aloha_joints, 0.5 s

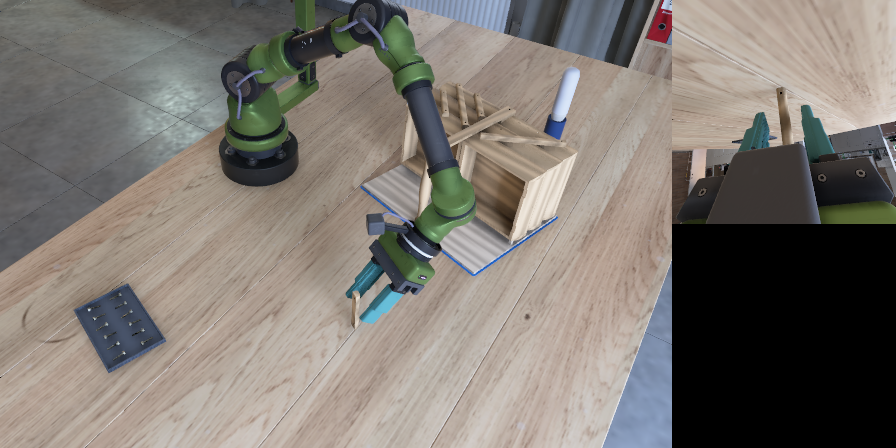R joints -9 54 -35 82 -33 72 -88, 421 -235 812, -33 -56 -76, 86 -51 0, 41. Camera 708 -728 1533, -41 59 -69, 82 57 1
[-0.158, 0.946, -0.609, 1.429, -0.575, 1.259, -1.543, 0.44]

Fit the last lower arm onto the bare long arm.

[-0.244, 1.066, -0.677, 1.368, -0.684, 1.367, -1.487, 0.33]
